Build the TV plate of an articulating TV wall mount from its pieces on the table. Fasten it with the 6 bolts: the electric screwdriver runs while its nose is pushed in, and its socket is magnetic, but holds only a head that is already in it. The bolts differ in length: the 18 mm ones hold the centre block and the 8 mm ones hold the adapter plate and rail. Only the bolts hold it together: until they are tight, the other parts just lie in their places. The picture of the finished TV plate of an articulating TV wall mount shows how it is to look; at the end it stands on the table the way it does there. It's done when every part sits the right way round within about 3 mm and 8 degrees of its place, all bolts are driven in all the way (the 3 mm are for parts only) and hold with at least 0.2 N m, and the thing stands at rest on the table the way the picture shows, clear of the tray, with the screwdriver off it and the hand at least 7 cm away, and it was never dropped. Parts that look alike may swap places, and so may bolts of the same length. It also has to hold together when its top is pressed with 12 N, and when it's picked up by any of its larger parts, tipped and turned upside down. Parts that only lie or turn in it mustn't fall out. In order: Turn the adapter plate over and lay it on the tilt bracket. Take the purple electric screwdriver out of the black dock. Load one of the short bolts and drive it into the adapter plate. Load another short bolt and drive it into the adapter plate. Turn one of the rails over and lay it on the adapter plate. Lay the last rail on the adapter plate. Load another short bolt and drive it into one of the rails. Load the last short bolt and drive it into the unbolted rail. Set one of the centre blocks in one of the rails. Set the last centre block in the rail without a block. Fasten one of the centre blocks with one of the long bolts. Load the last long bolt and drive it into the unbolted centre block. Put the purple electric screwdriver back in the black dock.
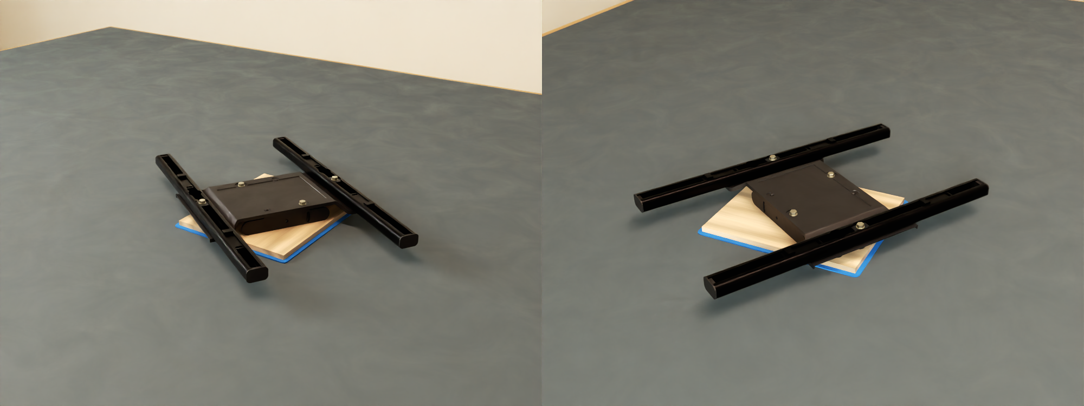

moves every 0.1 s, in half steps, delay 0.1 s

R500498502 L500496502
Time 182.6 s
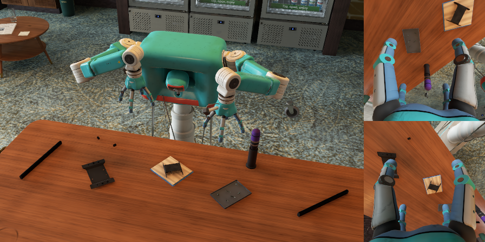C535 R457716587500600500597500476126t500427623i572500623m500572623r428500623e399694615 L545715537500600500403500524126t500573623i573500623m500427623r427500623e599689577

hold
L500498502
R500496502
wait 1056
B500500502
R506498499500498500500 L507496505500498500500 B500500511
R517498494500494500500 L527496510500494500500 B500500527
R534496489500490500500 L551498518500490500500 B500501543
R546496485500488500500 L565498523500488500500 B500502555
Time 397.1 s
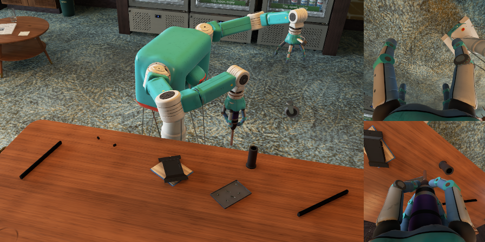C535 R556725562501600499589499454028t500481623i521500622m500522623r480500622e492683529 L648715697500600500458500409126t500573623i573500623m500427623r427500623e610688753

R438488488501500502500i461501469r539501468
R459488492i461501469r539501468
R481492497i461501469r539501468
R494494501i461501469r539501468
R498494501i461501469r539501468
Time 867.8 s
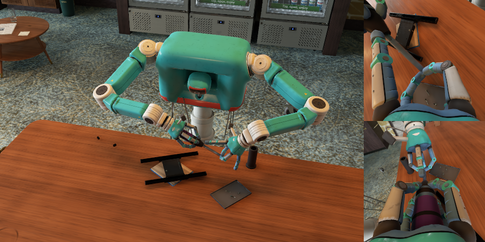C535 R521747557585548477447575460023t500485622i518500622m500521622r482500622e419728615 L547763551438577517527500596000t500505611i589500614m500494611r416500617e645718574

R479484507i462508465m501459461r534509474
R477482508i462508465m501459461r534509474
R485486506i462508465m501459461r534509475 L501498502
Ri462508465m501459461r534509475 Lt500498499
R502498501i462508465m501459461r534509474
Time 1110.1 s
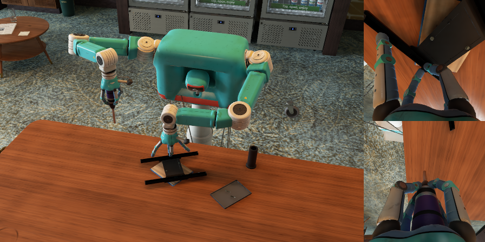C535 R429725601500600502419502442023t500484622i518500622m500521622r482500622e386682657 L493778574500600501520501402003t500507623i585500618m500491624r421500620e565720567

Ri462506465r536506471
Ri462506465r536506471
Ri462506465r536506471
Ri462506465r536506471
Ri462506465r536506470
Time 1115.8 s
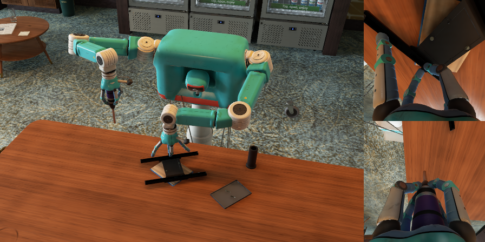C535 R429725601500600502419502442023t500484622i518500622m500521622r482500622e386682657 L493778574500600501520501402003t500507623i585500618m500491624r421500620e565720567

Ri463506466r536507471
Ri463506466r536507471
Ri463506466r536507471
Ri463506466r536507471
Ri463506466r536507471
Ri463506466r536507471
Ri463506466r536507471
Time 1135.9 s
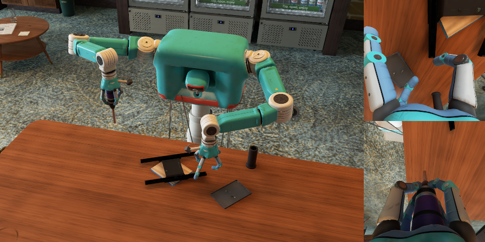C535 R429725601500600502419502442023t500484622i518500622m500521622r482500622e386682657 L533769542501600500420501560047t500532614i596500609m500471612r405500609e602703557

Ri463507467r536508472 L521494484500536500500t500497497m500501499
Ri463507467r536508472 L523494484500536500500t500497499i500500501m500504498
Ri463507467r536508472 L523494484500538500500t500492497i496500504m500512495r504500503
Ri463507467r536508472 L523494486500538500500t500487494i495500504m500520489r505500504
Ri463507467r536508472 L523492486500536500500t500484491i493500506m500523487r505500504
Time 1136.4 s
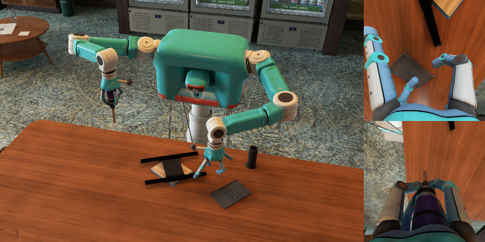C535 R429725601500600502419502442023t500484622i518500622m500521622r482500622e386682657 L539769537501600500442500582041t500528611i596500609m500474609r405500609e607702557

Ri463507467r536508472 L523494484500536500500t500488494i494500505m500516492r505500504
Ri463507467r536508472 L521494484500536500500t500504505i506500495m500491509r496500497
Ri463507467r536508472 L521494486500536500500i505500496
Ri463507467r536508472 L521494484500536500500t500506507m500488510
Ri463507467r536508472 L521494484500536500500t500501502i503500497
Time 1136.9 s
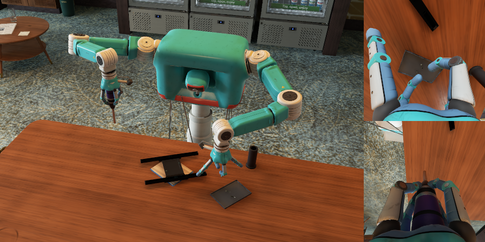C535 R429725601500600502419502442023t500484622i518500622m500521622r482500622e386682657 L545768532501600500477500597024t500520610i593500611m500483609r405500610e611700558

Ri463507467r536508472 L523494484500536500500
Ri463507467r536508472 L523494484500536500500t500495498m500506497
Ri463507467r536508472 L521494484500538500500t500491496i499500500m500512493r503500502
Ri463507467r536508472 L521496484500536500500t500487491i498500501m500519486r505500504
Ri463507467r535508472 L521504486500534500500t500487491i496500503m500518486r505500504
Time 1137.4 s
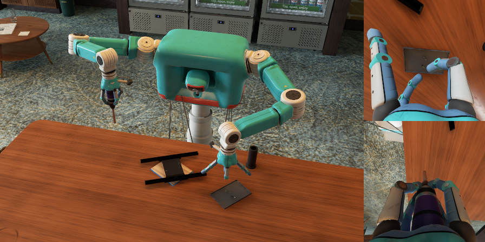C535 R429725601500600502419502442023t500484622i518500622m500521622r482500622e386682657 L550768528501600500508500600017t500515609i592500612m500485609r405500610e614700558

Ri463507467r535508472 L518528489500526500500t500490494i496500503m500514491r505500504
Ri463507467r536508472 L511548495500518500500t500495499m500507499r505500504
Ri463507467r536508472 L504550499t500507507i509500493m500490510r494500495
Ri463507467r535508472 L502538500
Ri463507467r535508472 L500520502
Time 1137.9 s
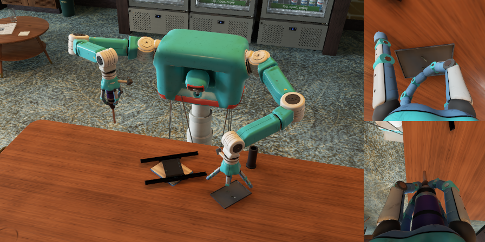C535 R429725601500600502419502442023t500484622i518500622m500521622r482500622e386682657 L554777525501600500529499596000t500508606i586500617m500496605r411500614e615704559

Ri463507467r535508472 Lt500503502i505500495
Ri463507467r536508472
Ri463507467r536508472 L502496501i502500498
Ri463507467r535508472 Li503500497m500499500
Ri463507467r535508472
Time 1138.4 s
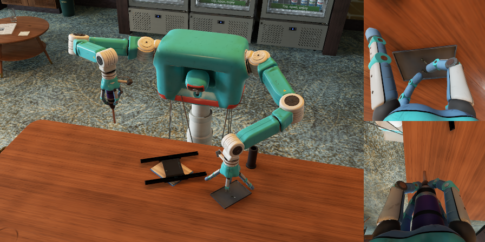C535 R429725601500600502419502442023t500484622i518500622m500521622r482500622e386682657 L554780525501600500529499596014t500514611i593500611m500486611r404500609e615706559

Ri463507467r535508472
Ri463507467r535508472
Ri463507467r535508472
Ri463507467r535508472
Ri463507467r535508472
Ri463507467r535508472
Ri463507467r535508472
Ri463507467r535508472
Ri463507467r535508472
Ri463507467r535508472
Ri463507467r535508472
Ri463507467r535508472
Ri463507467m500460465r535508472
Ri463507467r535508472
Ri463507467r535508472
Ri463507467r535508472
Ri463507467r535508472
Ri463507467r535508472
Ri463507467r535508472
Ri463507467r535508472
Ri463507467r535508472
Ri463507467r535508472
Ri463507467r535508472
Ri463507467r535508472
Ri463507467r535508472
Ri463507467r535508472
Ri463507467r535508472
Ri463507467r535508472
Ri463507467r535508472 L500498502i503500498
Ri463507467r535508472 L499512502499506502500t500497498i502500498m500505497r501500501
Ri463507467r535508472 L497530503499512502500t500493495i499500500m500510493r504500503
Ri463507467r535508472 L497536503500512502500t500490493i495500504m500515489r505500504
Rt500521486i463507467r535508472 L499532502t500492495i495500504r505500504
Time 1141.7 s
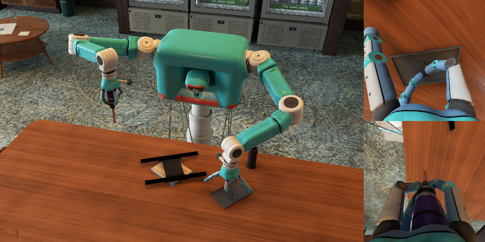C535 R429725601500600502419502442023t500484622i518500622m500521622r482500622e386682657 L554784525500600500534500594004t500510608i594500610m500492607r406500610e614708559

Ri463507467r535508472 L499520502t500505505i503500497m500493506r497500497
Ri463507467r535508472 L500504502t500506505i505500496
Ri463507467r535508472
Ri463507467r535508472
Ri463507467r535508472
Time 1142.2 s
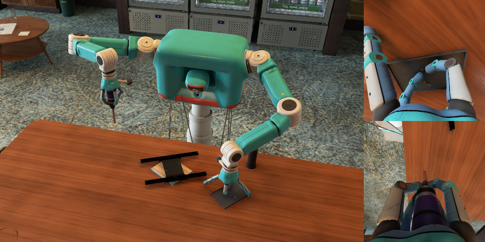C535 R429725601500600502419502442023t500484622i518500622m500521622r482500622e386682657 L553788526499600500535500594010t500512611i596500608m500488611r405500609e613711560

Ri463507467r535508472
Ri463507467r535508472
Ri463507467r535508472
Ri463507467r535508472
Ri463507467r535508472 L500498502
Ri463507467r535508472 L500500500
Ri463507467r535508472 L500502500
Ri463507467r535508472 L500502502
Ri463507467r535508472
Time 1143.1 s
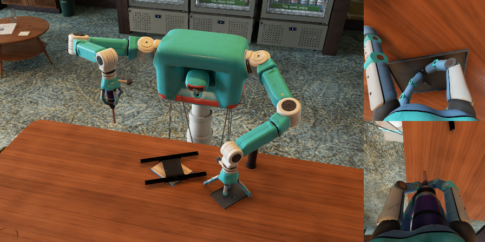C535 R429725601500600502419502442023t500484622i518500622m500521622r482500622e386682657 L553789525499600500535500594012t500512611i596500608m500488611r404500608e613711560

Ri463507467r535508472 L500500502
Ri463507467r535508472 L500502502
Ri463507467r535508472 L502502501
Ri463507467r535508472 L502502501
Ri463507467r535508472 L500498502
Ri463507467r535508472 Lt500500501
Ri463507467r535508472
Ri463507467r535508472
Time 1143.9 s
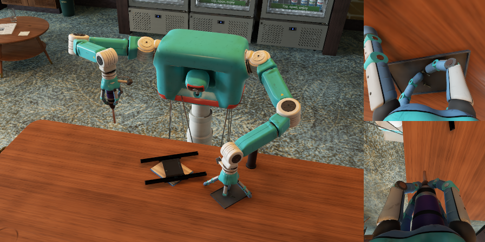C535 R429725601500600502419502442023t500484622i518500622m500521622r482500622e386682657 L553790525499600500535500594011t500512611i596500608m500488611r404500608e613712560

Ri463507467r535508472 Lt500501501
Ri463507467r535508472
Ri463507467r535508472 Lm500499501
Ri463507467r535508472
Ri463507467r535508472
Ri463507467r535508472
Ri463507467r535508472 L502498501t500497501m500503501
Ri463507467r535508472 Lt500496501m500504501
Ri463507467r535508472 L502500501t500495500m500505500
Ri463507467r535508472 Lt500495500m500505500
Ri463507467r535508472 Lt500495500m500505500
Ri463507467r535508472 L500500502t500498500m500502500
Ri463507467r535508472 Lt500499499i499500501m500502498r500500501
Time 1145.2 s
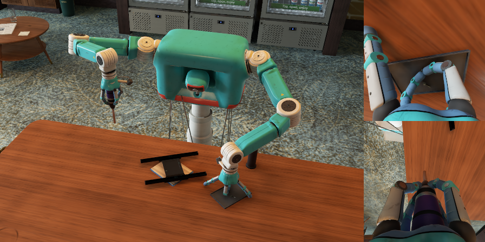C535 R429725601500600502419502442023t500484622i518500622m500521622r482500622e386682657 L553790525499600500535500594000t500505611i596500608m500493611r404500608e613712560

Ri463507467r535508472 L500498502t500499498i497500503m500503497r502500502
Ri463508467r535508472 L500492502i495500504r504500503
Ri463508467r535508472 L500484502i495500504r505500504
Ri463508467r535508472 L500480502r505500504
Ri463508467r535508472 Li496500503r504500503
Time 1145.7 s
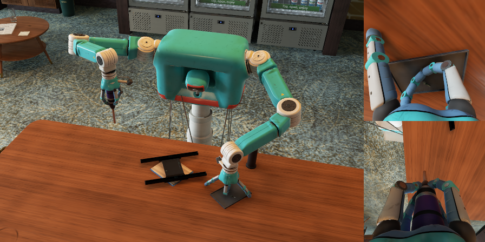C535 R429725601500600502419502442023t500484622i518500622m500521622r482500622e386682657 L553789526499600500535500594000t500505610i593500612m500494610r407500611e613711560

Ri463508467r535508472 L500492500i495500503r504500503
Ri463508467r535508472 Lr505500503
Ri463508467r535508472 Li496500502r504500503
Ri463508467r535508472 Li498500502r503500502
Ri463508467r535508472 Lr502500502
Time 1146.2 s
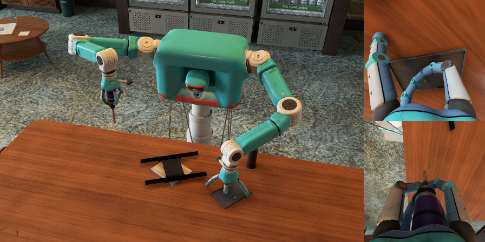C535 R429725601500600502419502442023t500484622i518500622m500521622r482500622e386682657 L553788525499600500535500594000t500505610i586500616m500494610r414500616e613710560

Ri463508467r535508472
Ri463508467r535508472 Li499500500
Ri463508467r535508472 Li502500499r501500500
Ri463508467r535508472 Li501500499r500500499
Ri463508467r535508472 Lr501500500
Ri463508467r535508472 Li502500498
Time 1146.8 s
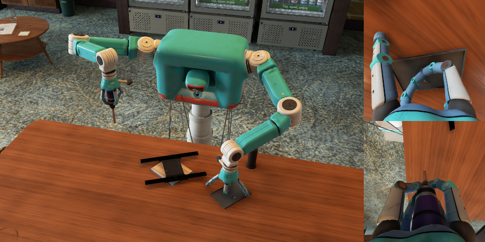C535 R429725601500600502419502442023t500484622i518500622m500521622r482500622e386682657 L553788525499600500535500594000t500505610i587500616m500494610r416500617e613710560

Ri463508467r535508472
Ri463508467r535508472
Ri463508467r535508472
Ri463508467r535508472
Ri463508467r535508472
Ri463508467r535508472
Ri463508467r535508472
Ri463508467r535508472
Ri463508467r535508472
R504496501500500498500i463508467r535508472 L500492502
R519498493498502492500i463508467r535508472 L500478506
R535498483494504485500i463508467r535508472 L499458513
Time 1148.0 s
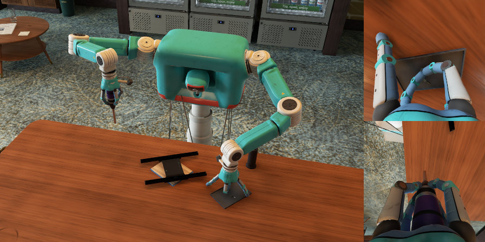C535 R429725601501600502419502442023t500484622i518500622m500521622r482500622e386682657 L553787525499600500535500594000t500505610i585500617m500494610r416500617e613710560

R555500472492506475500i463508467r535508472 L495440522502500508500
R568502466490508468500i463508467r535508472 L491434531504498516500
R573504463491508465500i463508467r535508472 L490444540506498523500
R573504463491508465500i463508467r535508472 L488462542510496531500
R573506463491508465500i463508467r535508472 L488472542512496532500
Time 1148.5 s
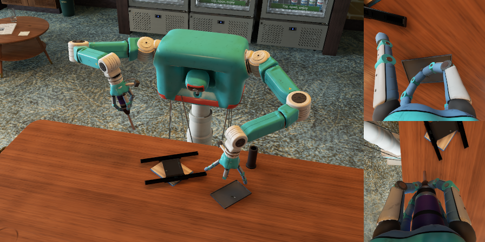C535 R445727592525597495418518446023t500484622i518500622m500521622r482500622e387688651 L551774532489599502535502594000t500505610i585500617m500494610r416500617e621704561

R575506462491508465500i463508467r535508472 L488474542511496534500
R575506462491506465500i463508467r535508472 L488476542511496534500
R575506462491506463500i463508467r535508472 L488478542513496534500
R575508462493508463500i463508467r535508472 L488476542513498534500
R575506464493508465500i463508467r535508472 L490476540510498532500
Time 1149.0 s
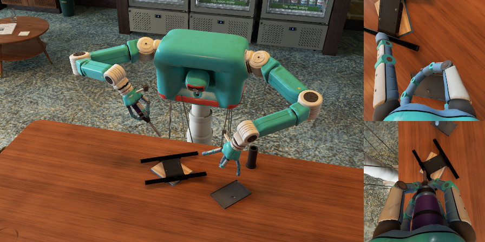C535 R468730580557581484425543449023t500484622i518500622m500521622r482500622e389699642 L546767545456589513530501595000t500505610i585500617m500494610r416500617e634707567

R575506464493506465500i463508467r535509472 L490478535509496529500
R575506464493506465500i463508467r535509472 L493482531508496525500
R573506463493506465500i463508467r535509472 L496488517
R575508464493504465500i463508467r535509472e536558470 L500494508503500503500
R578520466495502472500i463508467r535509472
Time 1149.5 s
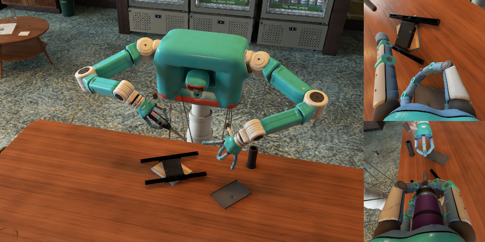C535 R489732569579556476441563451023t500484622i518500622m500521622r482500622e396715634 L544763552439577517527501596000t500505610i585500617m500494610r416500617e642710573

R577528470497502482500i463508467r535509472
R562528482i463508467r535509472 L500496502
R539520492i463508467r535509472
R518508497i463508467r535509472
Ri463508467r535509472
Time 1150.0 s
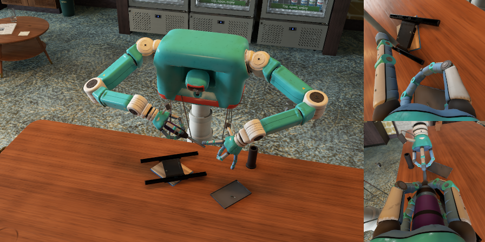C535 R505739563585546475448569450023t500484622i518500622m500521622r482500622e407726625 L544763552439577518527500596000t500505610i585500617m500494610r416500617e642710573

R500494502i463508467r535509472
Ri463508467r535509472
Ri463508467r535509472
Ri463508467r535509472
Ri463508467r535509472
Ri463508468r535509472
Ri463508468r535509472
Ri463508468r535509472
Ri463508468r535509472
Ri463508468r535509472
Ri463508468r535509472
Ri463508468r535509472
Ri463508468r535509472
Ri463508468r535509472
Ri463508468r535509472
Ri463508468r535509472
Ri463508468r535509472
Ri463508468r535509472
Ri463508468r535509472
Ri463508468r535509472
Ri463508468r535509472
Ri463508468r535509472
Ri463508468r535509472
Ri463508468r535509472
Ri463508468r535509472
Ri463508468r535509472
Ri463508468r535509472
Ri463508468r535509472
Ri463508468r535509472
Ri463508468r535509472
Ri463508468r535509472
Ri463508468r535509472
Ri463508468r535509472
Ri463508468r535509472
Ri463508468r535509472
Ri463508468r535509472
Ri463508468r535509472
Ri463508468r535509472
Ri463508468r535509472
Ri463508468r535509472
Ri463508468r535509472
Ri464508468r535509472
Ri464508468r535509472
Ri464508468r535509472
Ri463508468r535509472
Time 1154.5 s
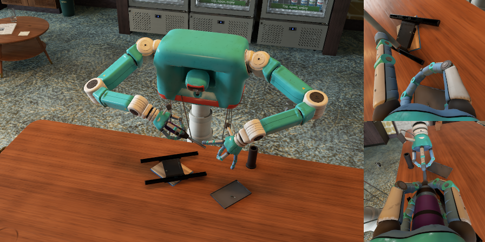C535 R505740563585547475447569450023t500484622i518500622m500521622r482500622e407726625 L544763552439577518527500596000t500505610i586500617m500494610r416500617e642710573

Ri464508468r535509472
Ri464508468r535509472
Ri464508468r535509472
Ri464508468r535509472
Ri464508468r535509472
Ri464508468r535509472
Ri464508468r535509472
Ri464508468r535509472
Ri464508468r535509472
Ri464508468r535509472
Ri464508468r535509472
Ri464508468r535509472
Ri464508468r535509472
Ri464508468r535509472
Ri464508468r535509472
Ri464508468r535509472
Ri464508468r535509472
Ri464508468r535509472
Ri464508468r535509472
Ri464508468r535509472
Ri464508468r535509472
Ri464508468r535509472
R510500499492496502500i464508468r535509472
R524506498484492504500i464508468r535509472
R536512495479488505500i464508468r535509472
R537514493475486506500i464508468r535509472
R533512494479490505500i464508468r535509472
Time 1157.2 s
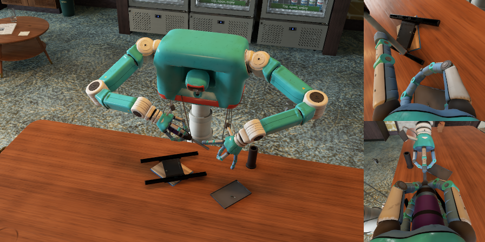C535 R510742562585546475449562441023t500484622i518500622m500521622r482500622e410728623 L544763552439577518527500596000t500505610i587500616m500494610r416500617e642710573

R528508495488496503500i464508468r535509472
R516504498496498501500i464508468r535509472
Ri464508468r535509472
Ri464508468r535509472
Ri464508468r535509472
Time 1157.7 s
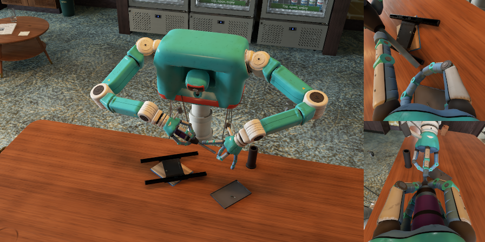C535 R516745560585545475451555432023t500484622i518500622m500521622r482500622e415730620 L544763552439577518527500596000t500505610i587500616m500494610r416500617e642710573

Ri464508468r535509472
Ri464508468r535509472
Ri464508468r535509472
Ri464508468r535509472
Ri464508468r535509472
Ri464508468r535509472
Ri464508468r535509472
Ri464508469r535509473
Ri464508469r535509473
Ri464508468r535509472
Ri464508468r535509472
Ri464509468r535509472
Ri464509469r535509473
Ri464509469r535509473
Ri464509469r535509473
Ri464509468r535509472
Ri464509469r535509472
Ri464509469r535509472
Ri464509469r535509473
Ri464509469r535509473
Ri464509469r535509472
Ri464509469r535509472
Ri464509469r535509472
Ri464509469r535509472
R502496500i464509469r535509472
R506498499i464509469r535509472
R508500498i464509469r535509472
Ri464509469r535509472
Ri464509469r535509472
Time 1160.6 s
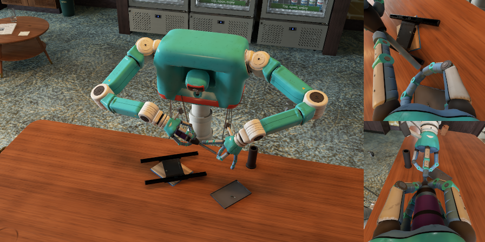C535 R517745560585545475451555432023t500484622i518500622m500521622r482500622e416730619 L544763552439577518527500596000t500505610i588500616m500494610r416500617e642710573

Ri464509469r535509472
Ri464509469r535509472
Ri464509469r535509472
Ri464509469r535509472
Ri464509469r535509472
Ri464509469r535509472
Ri464509469r535509472
R501496504i464509469r535509472
Ri464509469r535509472
Ri464509469r535509472
Ri464509469r535509472 Lm500503498
Ri464509469r535509472
Ri464509469r535509472
Ri464509469r535509472
Ri464509469r535509472
Ri464509469r535509472
Ri464509469r536509472
Ri464509469r536509472
R502496501i464509469r535509472
R504496501i464509469r535509472
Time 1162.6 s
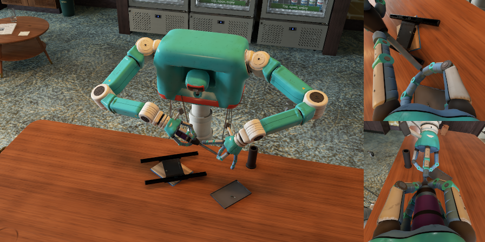C535 R517746560585545475451555432023t500484622i518500622m500521622r482500622e416731620 L544763552439577518527500596000t500505610i588500616m500494610r416500617e642710573

R504496501i464509469r535509472
R502498501i464509469r536509472
Ri464509469r536509472
R502496501i464509469r536509472
R502496501i464509469r536509472 Lt500498499
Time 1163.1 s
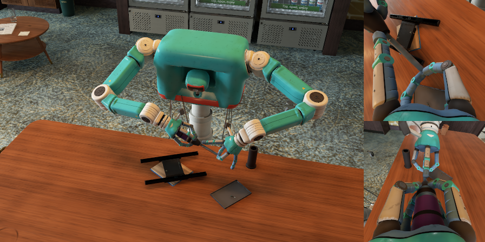C535 R518746560585546475451555432023t500484622i518500622m500521622r482500622e416731619 L544763552439577518527500596000t500505610i588500616m500494610r416500617e642710573

R502496501i464509469r536509472
R502496501i464509469r536509472
R502496501i464509469r536509472
R502496501i464509469r536509472
R504496501i464509469r536509472
R504498501i464509469r536509472
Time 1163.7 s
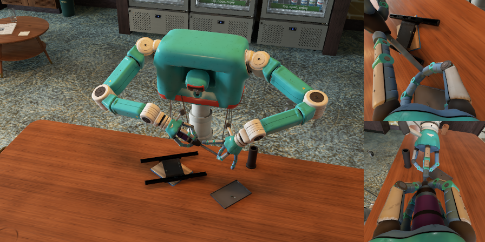C535 R518747559585546475451555432023t500484622i518500622m500521622r482500622e417731619 L544763552439577518527500596000t500505610i588500616m500494610r416500617e642710573

Ri464509469r536509472 L499494502
Ri464509469r536509472
R500496502i464509469r536509472 L500496502
Ri464509469r536509472
Ri464509469r536509472
R500494502i464509469r536509472
Ri464509469r536509472
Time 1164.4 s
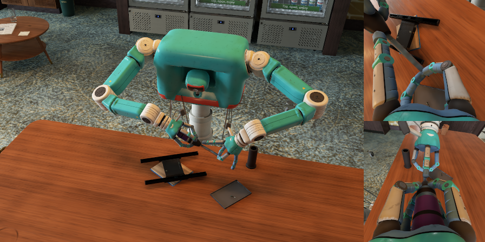C535 R518747559585546475451555432023t500484622i518500622m500521622r482500622e417731619 L544763552439577518527500596000t500505610i588500616m500494610r416500617e642710573

Ri464509469r536509472
Ri464509469r536509472
Ri464509469r536508472
Ri464509469r536508472
Ri464509469r536508472
R497492505i464509469r536508472
R489490507i464509469r536508472
R481486507i464509469r536508472
R477482508i464509469r536508472
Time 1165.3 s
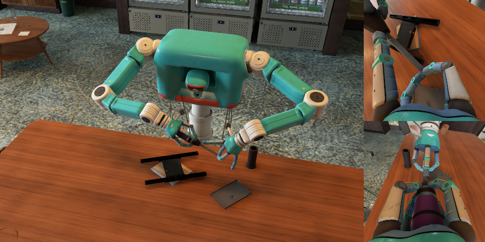C535 R517746560585546475451555432023t500484622i518500622m500521622r482500622e416731619 L544763552439577518527500596000t500505610i588500616m500494611r416500617e642710573

R475482508i464509469r536508472
R477482508i464509469r536508472
R485486506i464509469r536508472
R495492503i464509469r536508472
Ri464509469r536508472
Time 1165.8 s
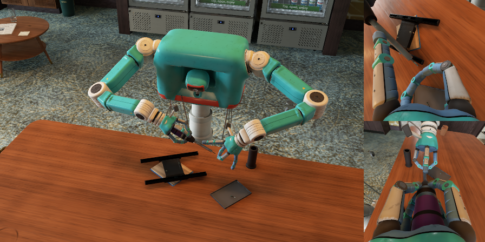C535 R512743561585545475451555432023t500484622i518500622m500521622r482500622e412729622 L544763552439577518527500596000t500504610i588500616m500495610r416500617e642710573

Ri464509469r536508472
Ri464509469r536508472
Ri464509469r536508472
Ri464509469r536508472
Ri464509469r536508472
Ri464509469r536508472
Ri464509469r536508472
Ri464509469r536508472
Ri464509469r536508472
Ri464509469r536508472
Ri464509469r536508472
Ri464509469r536508472
Ri464509469r536508472
Ri464509469r536508472
Ri464509469r536508472
Ri464509469r536508472
Ri464509469r536508472
Ri464509469r536508472
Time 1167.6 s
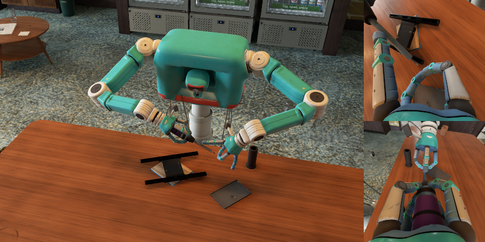C535 R512743561585545475451555432023t500484622i518500622m500521622r482500622e412729622 L544763552439577518527500596000t500504610i588500616m500495610r416500617e642710573

Ri464509469r536508472
Ri464509469r536508472
Ri464509469r536508472
Ri464509469r536508472
Ri464509469r536508472
Ri464509469r536508472
Ri464509469r536508472
Ri464509469r536508472
R497494503i464509470r536508472 Lt500497498i502500498m500505497r499500500
R483486506500500502500i464509470m499460465r536508472 Lt500492493m500513489
R471478507501500504500i464509470m499460465r536508472 L502498500500500498500t500489491i501500499m500516486r502500501
R473476499507502513500i464509470m499460465r536508472 L506498484495500489500t500486487i501500500m500521479r504500502
R482478486514504523500i464509470m499460465r536508472 L512500466493502479500t500485486i502500499m500522477
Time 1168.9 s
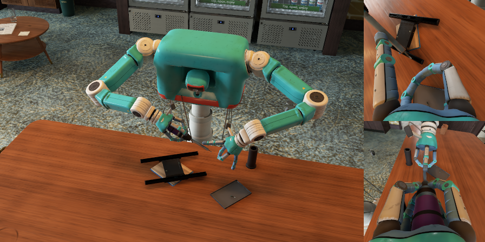C535 R507741562584548475449554433023t500484622i518500622m500521622r482500622e410728624 L545763551440578517527500596000t500503609i586500617m500496609r416500618e642710573

R488480478516506531500i464509470m499460465r536508472 L516500450491502471500t500490490i504500497m500517484r498500499
R492484477516508531500i464509470m499460465r536508472 L521502443490502468500t500499497i505500496m500505495r490500494
R496484478516508531500i464509470m499460465r536508472 L523500443489502466500t500507501m500495501r487500491
R496486478516508531500i464509470m499460465r536508472 L523502443489504464500t500506502i509500493m500494502r490500492
R496486478516508531500i464509470m499460465r536508472 L523502443487504466500t500507502m500492502
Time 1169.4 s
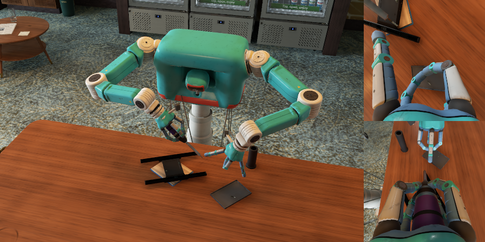C535 R504738556566573480431547445023t500484622i518500622m500521622r482500622e413712613 L550765536465593511530500595000t500507610i589500615m500495609r408500612e633705566

R496484478516510531500i464509470m499460465r536508472 L522502441487502466500r497500497
R498484478514510531500i464509470m499460465r536508472 L523506443489502464500t500504500i503500497m500495500
R498486478512510530500i464509470m499460465r536508472 L520514448489504466500t500503500i503500497r494500495
R496486476512510530500i464509470m499460465r536508472 L514534459492502475500
R496486476512510532500i464509470m499460465r536508472 L509552477494500485500m500499501r497500497
